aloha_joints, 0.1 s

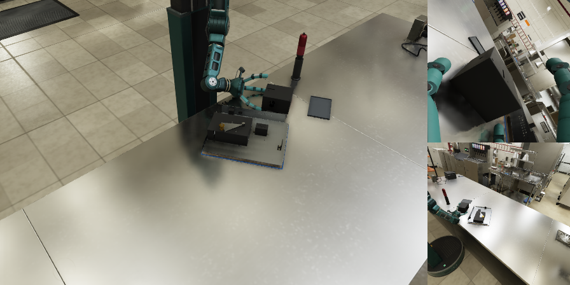R joints 55 0 54 56 -102 -68, 381 -18 57, 87 50 0, 43 -75 50, 148, tips 0 -84 152, 72 42 153, -73 42 153. Torso joints 740. Base. Camera 1154 -1002 932, -54 48 -69, 67 74 0
[0.954, 0.004, 0.943, 0.979, -1.774, -1.194, 1.00, 0.000, -0.084, 0.152, 0.072, 0.042, 0.153, -0.073, 0.042, 0.153, 0.740, 0.000, 0.000, 0.000]

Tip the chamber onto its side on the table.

[0.904, 0.002, 0.944, 1.019, -1.736, -1.161, 1.00, 0.000, -0.084, 0.152, 0.072, 0.042, 0.153, -0.073, 0.042, 0.153, 0.740, 0.000, 0.000, 0.000]
